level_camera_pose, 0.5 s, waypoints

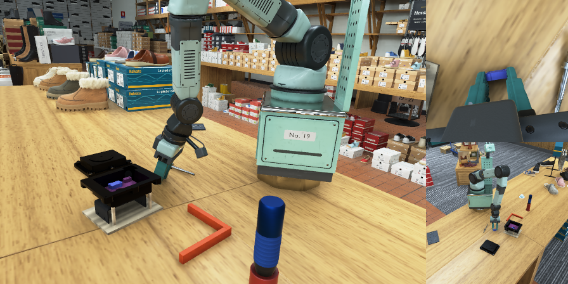R -137 371 773, -33 94 9, 24 -1 97, 28. Camera 389, 1 32 95, 100 -4 0
R466593443467594509524499597028

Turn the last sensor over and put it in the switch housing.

R464592444478597506525499597025
